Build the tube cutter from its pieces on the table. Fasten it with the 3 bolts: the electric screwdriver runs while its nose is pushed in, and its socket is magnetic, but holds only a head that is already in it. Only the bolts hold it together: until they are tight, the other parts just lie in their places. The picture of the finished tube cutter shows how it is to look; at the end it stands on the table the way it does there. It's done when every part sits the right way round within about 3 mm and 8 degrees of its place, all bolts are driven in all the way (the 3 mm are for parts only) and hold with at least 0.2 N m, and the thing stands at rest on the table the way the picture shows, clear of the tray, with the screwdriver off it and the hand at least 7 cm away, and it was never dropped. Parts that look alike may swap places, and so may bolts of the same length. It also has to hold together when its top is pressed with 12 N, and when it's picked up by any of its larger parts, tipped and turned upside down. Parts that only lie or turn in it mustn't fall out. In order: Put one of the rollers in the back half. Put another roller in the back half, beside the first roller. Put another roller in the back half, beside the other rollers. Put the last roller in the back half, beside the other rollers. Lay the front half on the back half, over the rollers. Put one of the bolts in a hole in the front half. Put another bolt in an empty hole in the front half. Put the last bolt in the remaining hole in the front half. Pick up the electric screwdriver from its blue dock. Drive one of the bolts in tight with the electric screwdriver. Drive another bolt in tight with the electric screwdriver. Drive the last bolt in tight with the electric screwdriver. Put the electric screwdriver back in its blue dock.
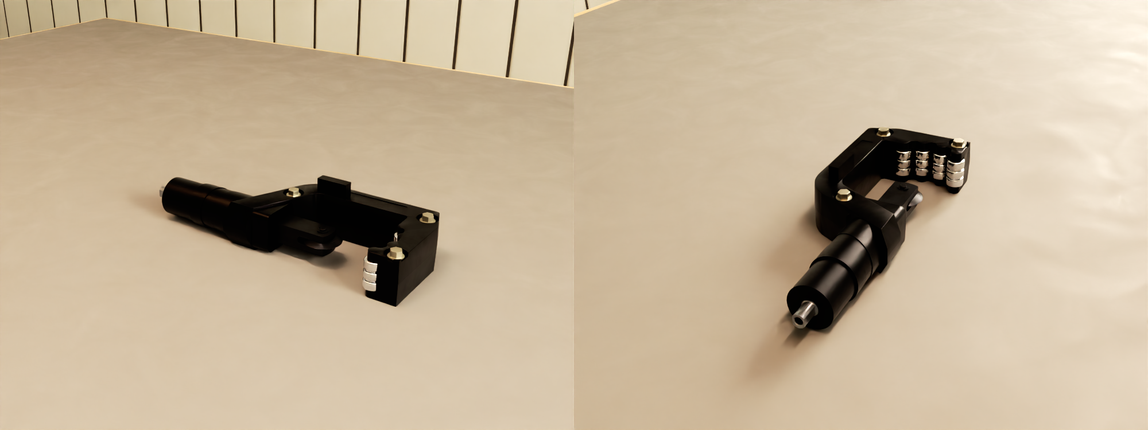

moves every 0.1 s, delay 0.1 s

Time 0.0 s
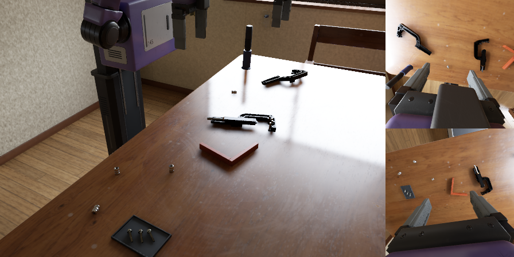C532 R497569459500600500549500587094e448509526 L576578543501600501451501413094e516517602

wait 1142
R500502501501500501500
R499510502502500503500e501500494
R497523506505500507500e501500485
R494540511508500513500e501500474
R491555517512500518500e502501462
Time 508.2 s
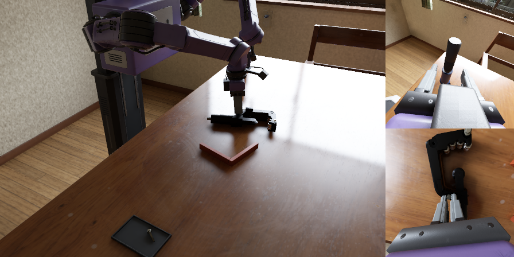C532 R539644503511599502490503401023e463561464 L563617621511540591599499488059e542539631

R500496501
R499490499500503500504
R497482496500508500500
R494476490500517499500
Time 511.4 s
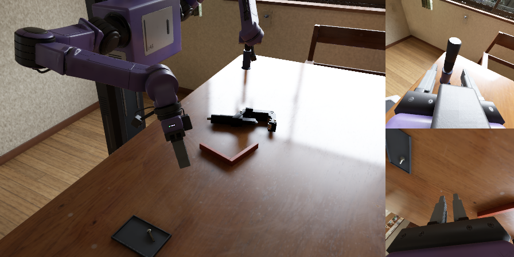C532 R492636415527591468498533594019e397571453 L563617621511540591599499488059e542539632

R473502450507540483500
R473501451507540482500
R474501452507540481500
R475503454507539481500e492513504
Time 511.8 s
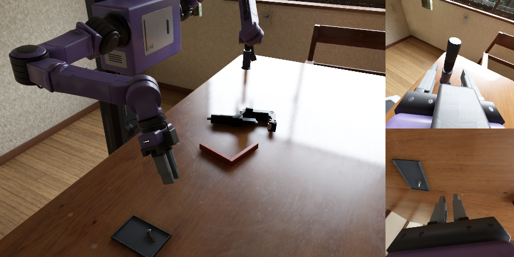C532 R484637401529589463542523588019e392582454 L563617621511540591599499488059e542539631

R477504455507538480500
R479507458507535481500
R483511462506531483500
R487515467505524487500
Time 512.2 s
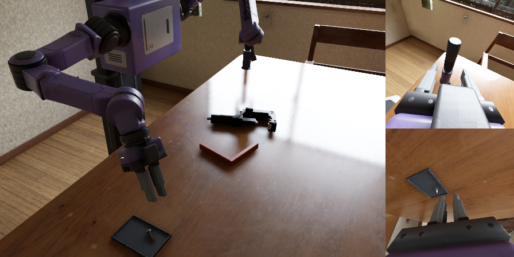C532 R477638387531586459576504565019e390585455 L563617621511540591599499488059e542538631

R491519473503516491500
R494519479502509495500e511486495
R497515486
R498511492500502499500
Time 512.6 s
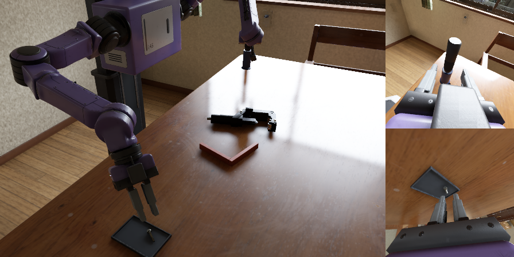C532 R474643378531584456588492547019e393581454 L563617621511540591599499488059e542538631

hold
hold
hold
hold
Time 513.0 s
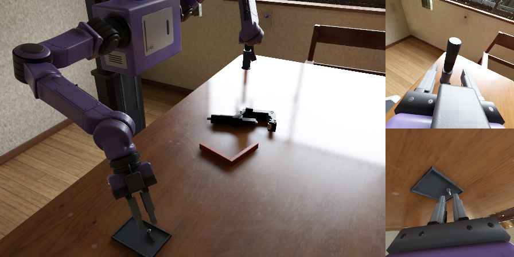C532 R473646376531584455589491545019e394580453 L563617621511540591599499488059e542539632

hold
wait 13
R500500500500500500496
R501501500
R501503499
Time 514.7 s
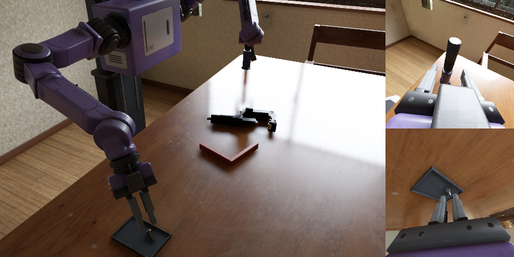C532 R473646376531584455589491545015e394580453 L563617621511540591599499488059e542539632

R501507498
R501510497
R501512497
R502512497
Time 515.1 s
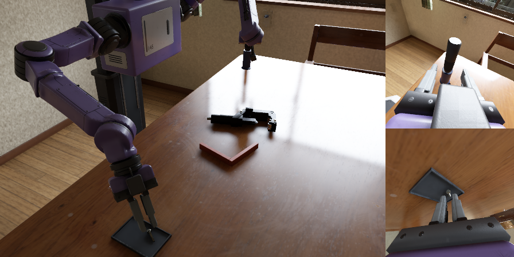C532 R474648375531584455589491545015e396578453 L563617621511540591599499488059e542539632

R502511498
R502508498
hold
hold
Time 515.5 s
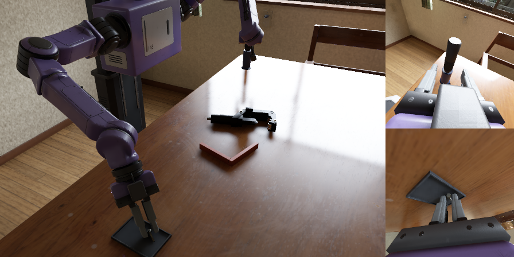C532 R474651374531584455589491545015e399576452 L563617621511540591599499488059e542539632

R500500500
hold
R499500500500500500495
hold
R500500500500500500497
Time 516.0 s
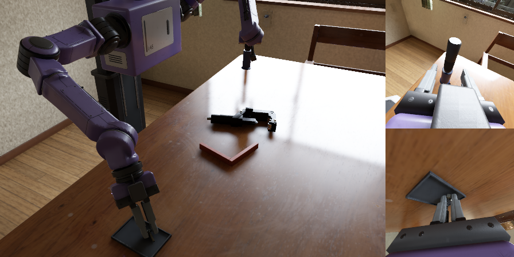C532 R474651374531584455589491545011e399575451 L563617621511540591599499488059e542539632

hold
hold
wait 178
L500500500500500500471
R500498500500499500500 L500500499498500500500
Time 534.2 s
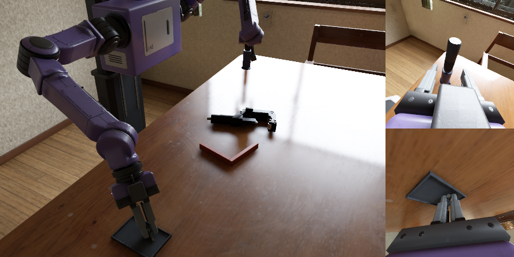C532 R474651374531584455589491545011e399575451 L563617621511540591599499488059e542539632

R500494500 L500501498495500500500
R501487503498496502500 L500503496487499500500
R503478506496492504500 L499505493479499501500
R507470514493485508500 L499507490470498501500
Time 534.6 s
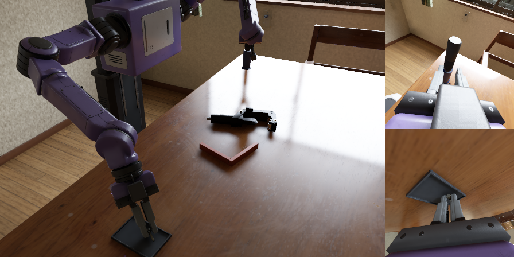C532 R474650374532584456588491546011e398576452 L563617620511544589599499489030e542539634

R513466521491479511500 L499509487464498502500
R520468531489474514500 L499509484459497502500
R526475539487471516500 L499509483457496502500
R530482548486469518500 L499507481456496502500
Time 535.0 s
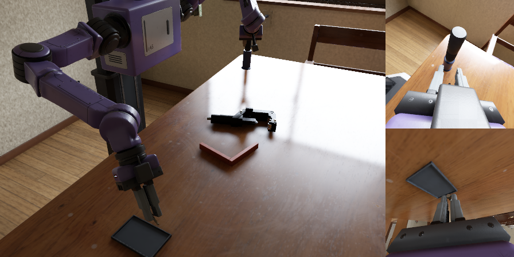C532 R477641379532583455579504562011e394580453 L562620617508571570600497491030e541546653

R533487554486468518500 L499506481457496503500
R535491558486468518500 L498504481459496503500
R538494560486468518500 L499503482462496503500
R539496561486468518500e522468494 L499502485468497503500
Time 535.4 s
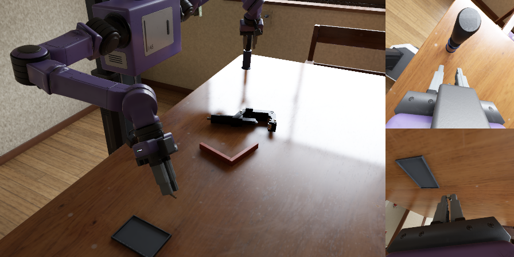C532 R486636394532582453552526581011e393580454 L562622611503595532600497497030e535562674

R541496561487468518500 L500502489476497502500
R541496562487468518500 L500501494485498501500
R541496563487468519500e543457496
R541496564487468519500
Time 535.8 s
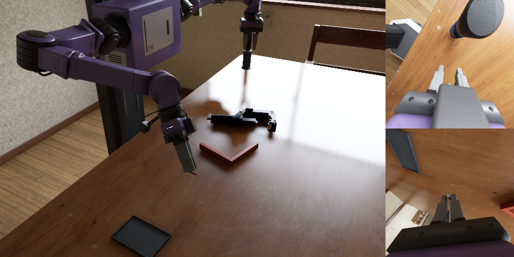C532 R498635412532581451517546587011e401569452 L561623607500600504600500501030e529574683

R540495564486468519500 L500500499
R540495564487468519500
R540493564486468519500e558465512
R540493564487469519500
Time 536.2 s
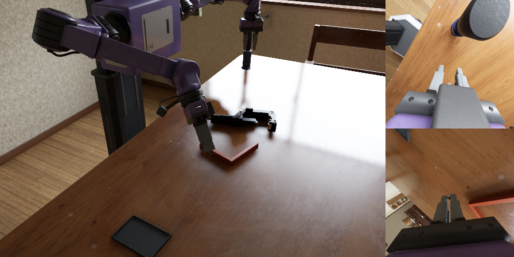C532 R510633431532580450478558579011e416556452 L561623607500600501600500501030e528574684

R540492564487469519500
R540493563487469519500e561475524
R539496563486469519500
R539497563486469520500
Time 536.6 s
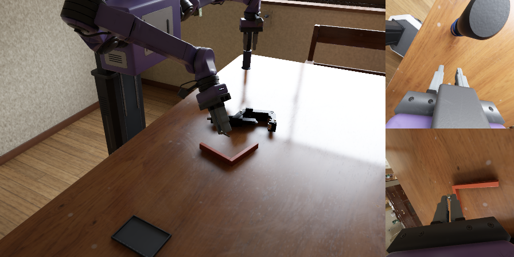C532 R522631450532580449444560557011e435546458 L562623607501600501600499501030e528575684

R539497563486469520500e557488533
R539495563486469520500
R538495563487469520500
R538495563486469520500e549500537
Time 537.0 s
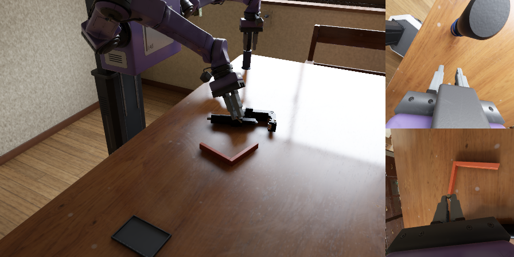C532 R534630469532579447418551526011e453542468 L562623607500600501600500501030e529575684

R539495563486469520500
R540496563486469520500
R541497562486469520500e543512541
R538500559487471519500
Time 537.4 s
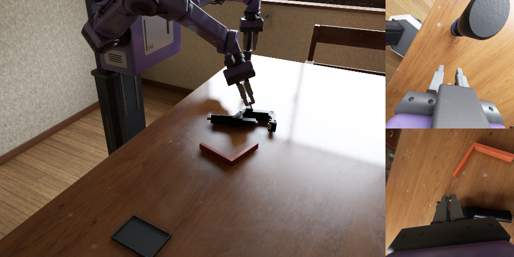C532 R546628487533578446406533491011e468542480 L561623607500600501600500501030e529575684

R535504554488472519500
R529509545489476516500
R523514535491481512500e525522526
R517518525494487508500
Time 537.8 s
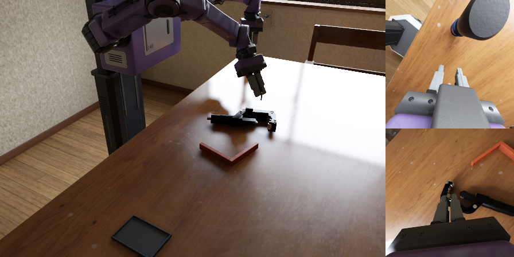C532 R557629504533577445409511460011e479547492 L562623607500600501600500501030e528575684

R511521516
R507519510
R504515505
R502510503
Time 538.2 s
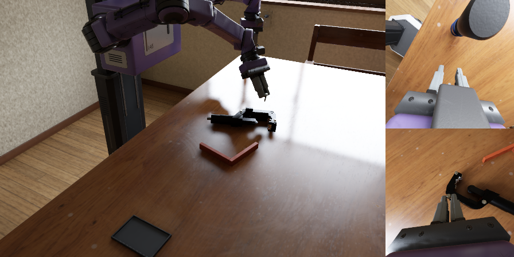C532 R562634511533577445413502450011e485553497 L562623607500600501600500501030e528575684

hold
hold
hold
hold
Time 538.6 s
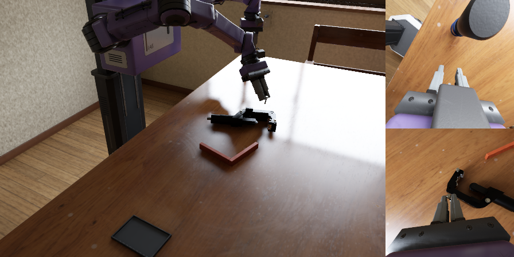C532 R563637511534577445413502450011e486554498 L562623607500600501600500501030e528575684

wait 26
R500500498
R503501494
R506502489
R511504481501500501500
R512505478
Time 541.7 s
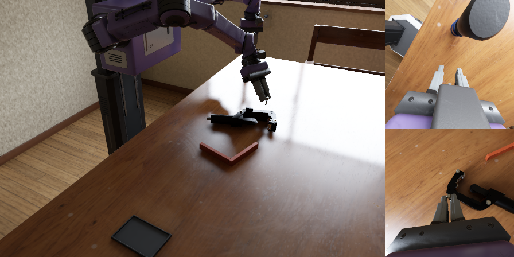C532 R563637510534577445414502450011e486555498 L561623607500600501600500501030e528575684

R512507478
R509509483
R506509490
R503507495500500500500e502509497
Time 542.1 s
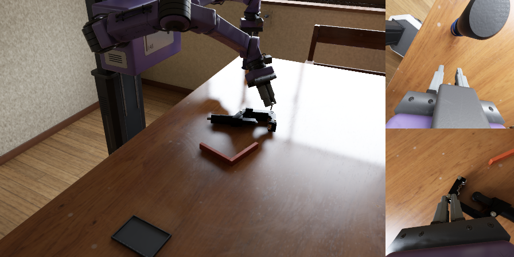C532 R567639504533577446413502450011e486557495 L562623607500600501600500501030e528575684

R502505498
R500504500
R500504499
hold
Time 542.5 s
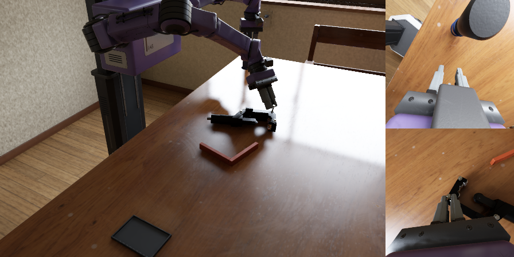C532 R568641503533577446413501450011e486560495 L562623607500600501600500501030e528575684

R500502499
hold
R501503499
R501503500
R500503500
R499503501
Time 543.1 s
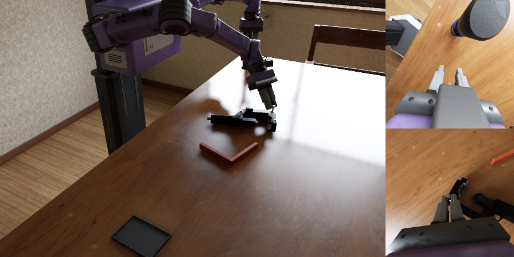C532 R568641503533577446413502450011e486560495 L561623607500600501600500501030e528575684

R498501500
R498499499
R499499498
R500499499
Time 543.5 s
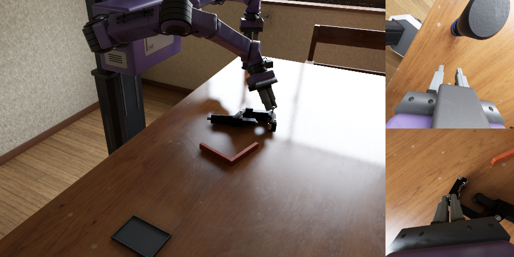C532 R568642503533577446413502450011e486560495 L562623607500600501600500501030e529575684

hold
R500500500
hold
hold
hold
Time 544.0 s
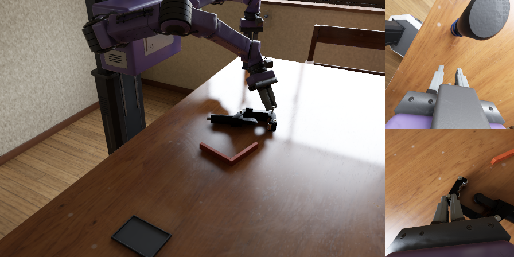C532 R568642503533577446413502450011e486560495 L562623607500600501600500501030e528575684

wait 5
R499501500
R499501501501500501500
R499501501505500503500
R499500501510500506500
R499499501518500510500
R498499501524500514500
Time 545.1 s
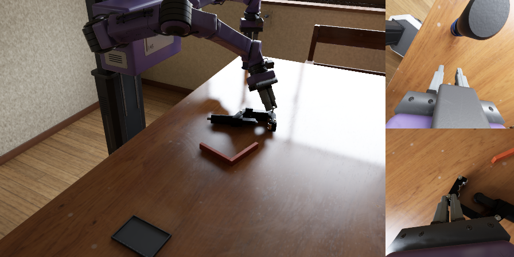C532 R568642503531580448413501450011e486560494 L562623607500600501600500501030e528575684

R498498501528500516500
R498497501530500517500e496523480
R499496501531500517500
R499496501532499518500
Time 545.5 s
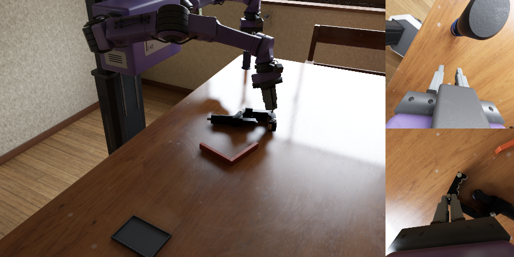C532 R567642503518594471413501450011e485564488 L562623607500600501600500501030e528575684

R500496501532499518500
R500496501531499517500
R499498501523500513500
R499499501514500507500
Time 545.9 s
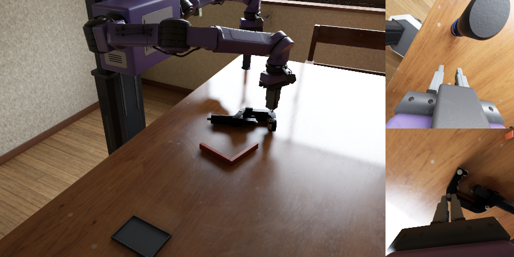C532 R567641503499600503413501450011e486573487 L561623607500600501600500501030e528575684

R499501502502500501500
R498502503492500495500
R498502504486500492500
R497502504483500490500
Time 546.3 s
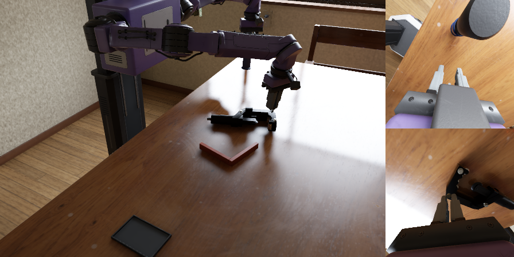C532 R567641503494599512413501450011e487576489 L562623607500600501600500501030e528575684

R497503503485500491500e493484490
R498504502488500493500
R498506501
R498507500496500498500
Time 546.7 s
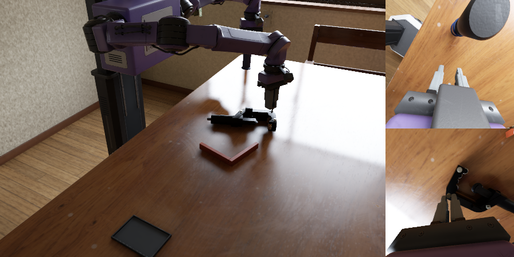C532 R567642504504600495413501450011e485570486 L562623607500600501600500501030e528575684

R499507500
R499507500
hold
hold
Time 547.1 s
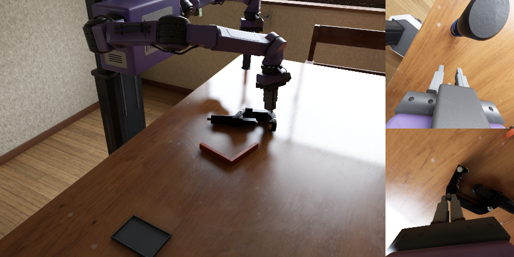C532 R566643505507599492413502450011e485570486 L561623607500600501600500501030e528575684

hold
hold
hold
L500500500
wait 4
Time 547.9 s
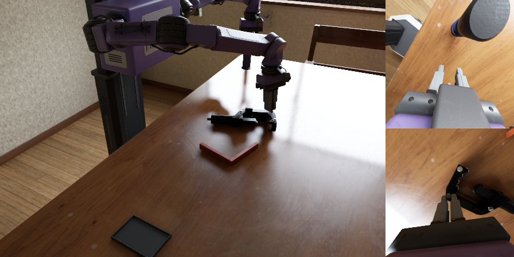C532 R566643505507599491414502450011e485570486 L561623607500600501600500501030e528575684

hold
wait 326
R499500500498500500500
R499499500495500499500
R499498501493500498500
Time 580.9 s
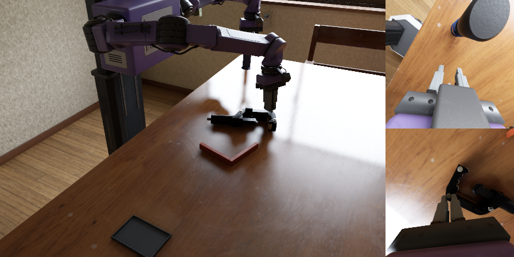C532 R566643505507599491413502450011e485570486 L561623607500600501600500501030e528575684

R499498501493500498500
R499499501
R500501500
hold
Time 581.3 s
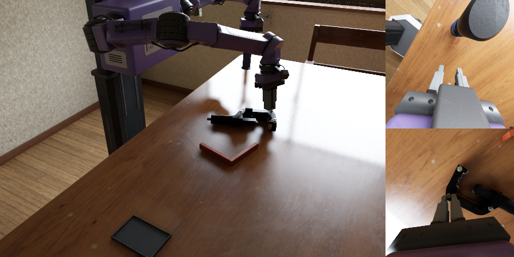C532 R566643505509598484414500450011e485568487 L562623607500600501600500501030e528575684

hold
R500501500
R499501500
hold
R499501501
R500501500
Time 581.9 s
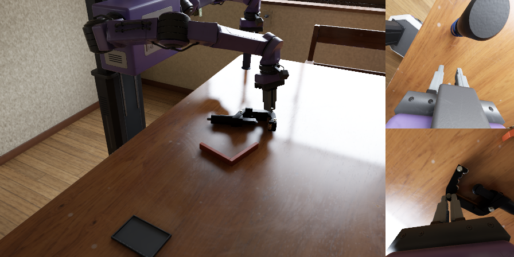C532 R566644505509598484414500450011e485568487 L562623607500600501600500501030e528575684

hold
R500501500
hold
hold
hold
hold
R499500500
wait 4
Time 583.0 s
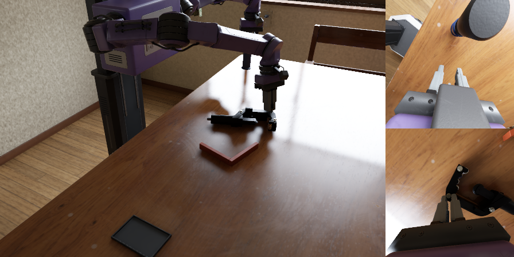C532 R566644505509598484414500450011e485568487 L562623607500600501600500501030e528575684

hold
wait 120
R500500500500500500504
hold
hold
